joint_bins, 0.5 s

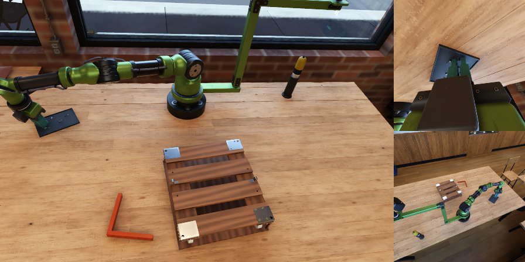R joints 62 77 -50 36 5 103 -94, 97 -566 18, -21 11 -97, -45 -89 0, 9. Camera 837 -120 778, -66 14 -74, 12 99 8

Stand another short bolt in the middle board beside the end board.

121 120 127 134 121 133 121 1
